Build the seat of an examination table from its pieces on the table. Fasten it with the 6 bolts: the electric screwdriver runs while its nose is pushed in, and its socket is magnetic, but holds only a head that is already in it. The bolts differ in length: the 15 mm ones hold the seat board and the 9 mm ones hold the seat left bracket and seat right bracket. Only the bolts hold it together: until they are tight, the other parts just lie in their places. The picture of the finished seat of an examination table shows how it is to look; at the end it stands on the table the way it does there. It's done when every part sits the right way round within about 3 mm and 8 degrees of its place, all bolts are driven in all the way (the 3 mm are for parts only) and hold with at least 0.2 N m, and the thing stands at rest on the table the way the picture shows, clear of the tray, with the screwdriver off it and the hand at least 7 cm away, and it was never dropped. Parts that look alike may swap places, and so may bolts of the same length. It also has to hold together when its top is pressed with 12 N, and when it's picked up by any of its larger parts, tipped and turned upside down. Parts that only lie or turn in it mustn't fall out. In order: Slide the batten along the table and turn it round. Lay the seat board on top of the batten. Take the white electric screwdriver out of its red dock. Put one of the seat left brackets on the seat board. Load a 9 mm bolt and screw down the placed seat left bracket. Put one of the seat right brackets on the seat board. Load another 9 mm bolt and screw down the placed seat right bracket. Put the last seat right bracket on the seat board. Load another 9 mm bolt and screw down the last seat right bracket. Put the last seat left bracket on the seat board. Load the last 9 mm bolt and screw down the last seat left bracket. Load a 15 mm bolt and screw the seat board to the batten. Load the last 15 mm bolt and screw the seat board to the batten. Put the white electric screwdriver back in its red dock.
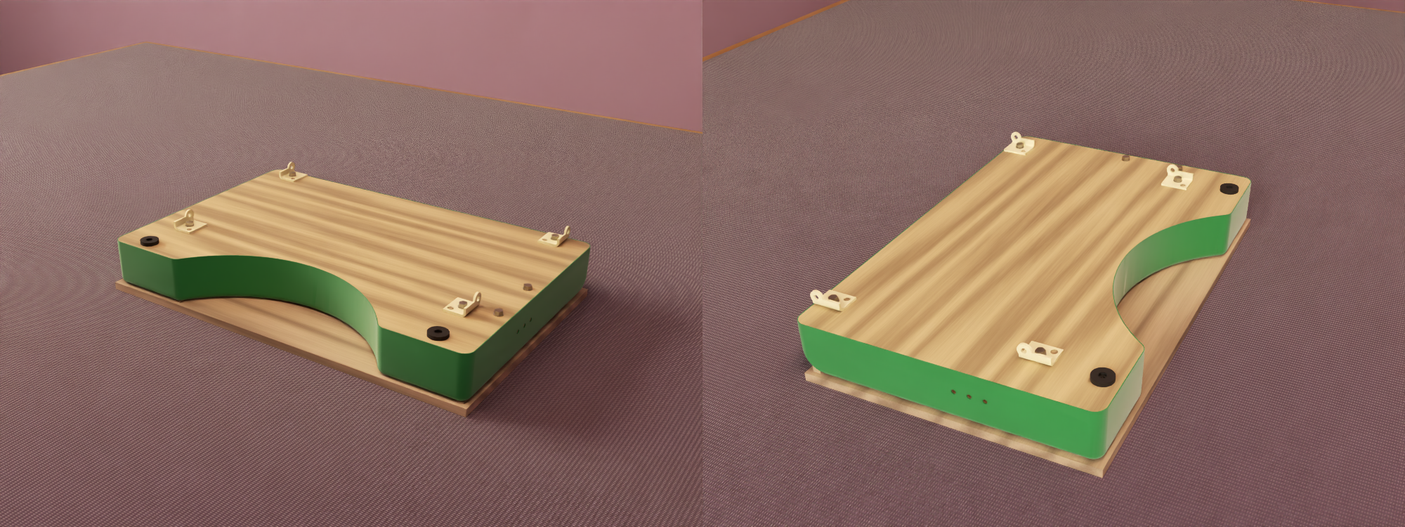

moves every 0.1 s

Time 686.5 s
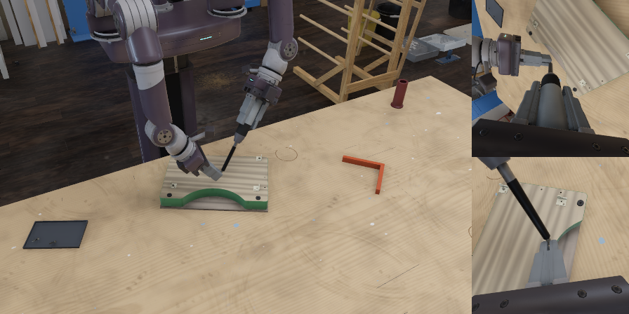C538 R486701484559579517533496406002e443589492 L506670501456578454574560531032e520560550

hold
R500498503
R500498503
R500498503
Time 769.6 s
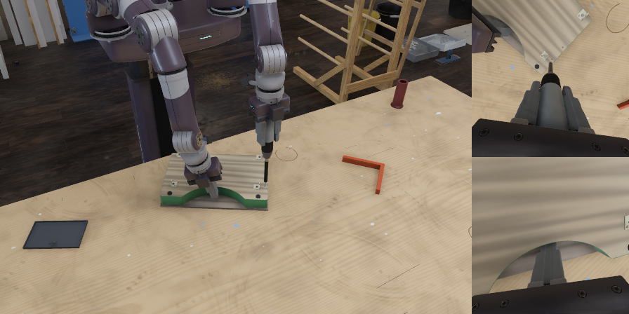C538 R484718483526595515597474495000e453599496 L520671484501600498589500546032e508563533

L499502508
L499503508500501500500
R499502506 L499503505
L500501502
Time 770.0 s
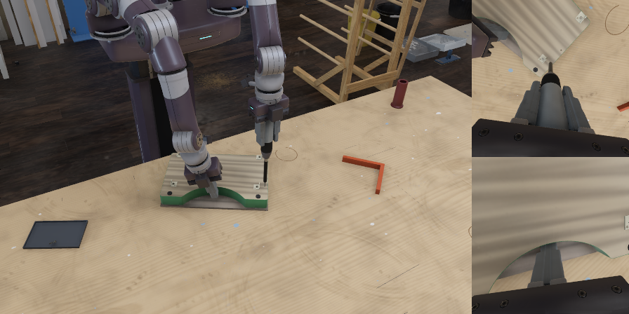C538 R484718483526595515597474495000e453599496 L520673487501600498589500545032e508563534

hold
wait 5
L500499501
L500500501
L500501502
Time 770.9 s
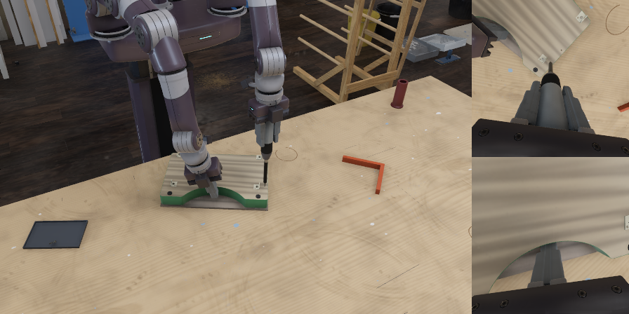C538 R484718483526595515597474495000e453599497 L520673486501600499589500546032e509564533

L500501502
hold
L500499501
L500500501
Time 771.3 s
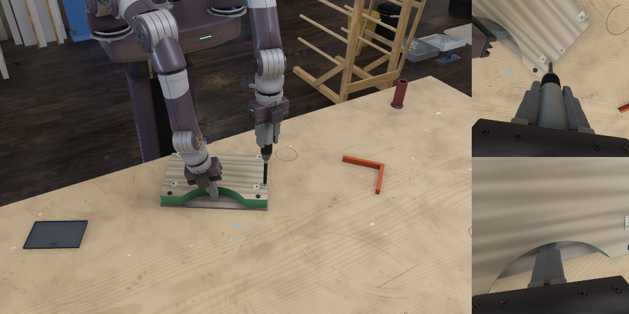C538 R484718483526595515597474495000e453599497 L520674486501600499589500546032e509565533

L500501501
hold
L500500502
L500501502
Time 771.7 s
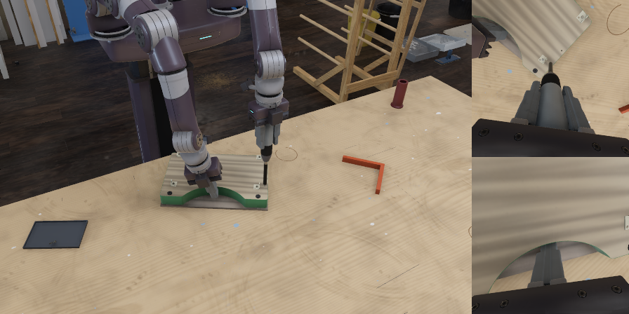C538 R484718483526595515597474495000e453599497 L520675486501600499589500546032e509565533

L500501501
L500501501
hold
hold
hold
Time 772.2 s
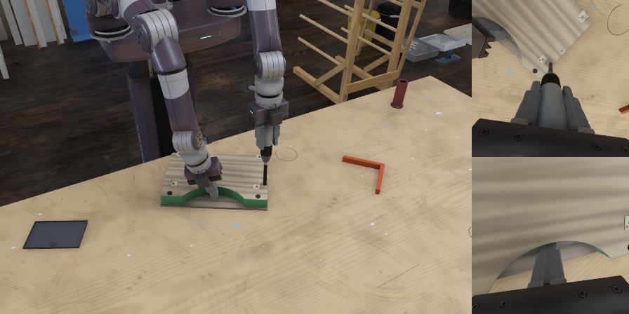C538 R484718483526595515597474495000e453599497 L520676486501600499589500546032e509566532

R499502506
hold
hold
hold
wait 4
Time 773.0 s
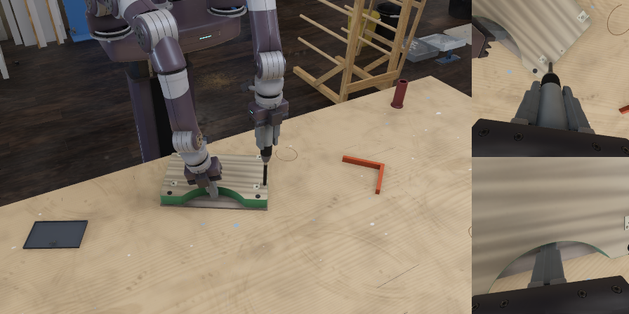C538 R483718483526595515597474495000e453599497 L520676486501600499589500546032e509566532

hold
hold
hold
hold
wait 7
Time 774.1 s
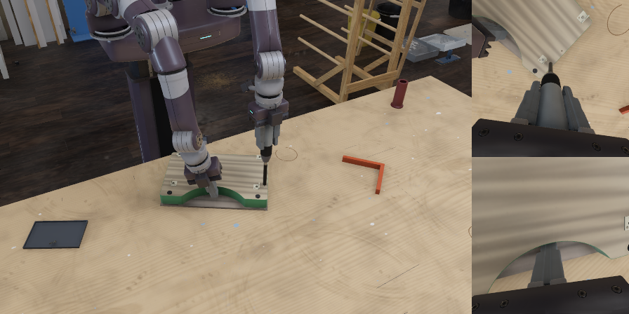C538 R483718483526595515597474495000e453599497 L520676486501600499589500546032e509566532

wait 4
R499502505
hold
hold
R499502505501500500500
hold
hold
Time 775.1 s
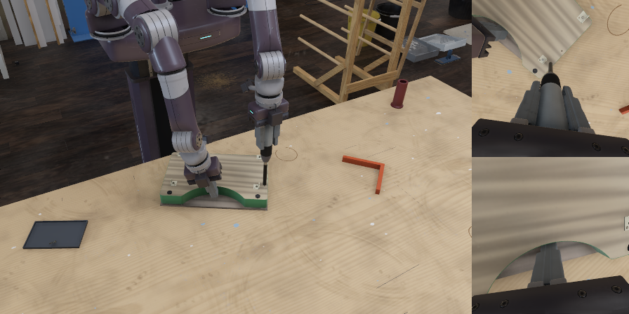C538 R483718483526595515596474495000e453599497 L520676486501600499589500546032e509566532

hold
hold
hold
R499503505
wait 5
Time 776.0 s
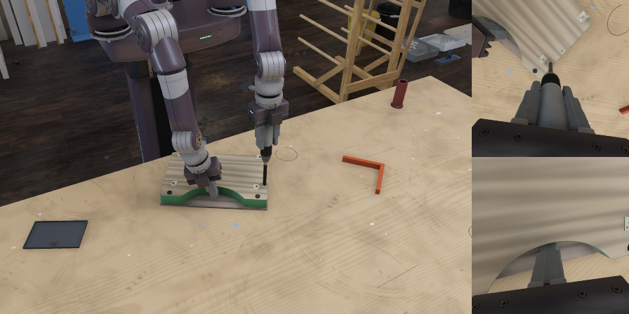C538 R483718483526595515596474495000e453599496 L520676486501600499589500546032e509566532

hold
hold
hold
hold
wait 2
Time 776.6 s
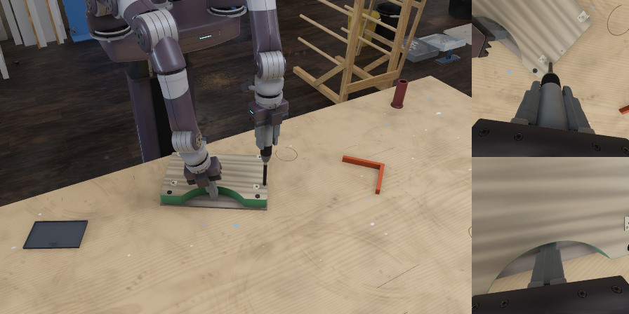C538 R483718484526595515596474495000e453599496 L520676486501600499589500546032e509566532

hold
hold
R500502505
hold
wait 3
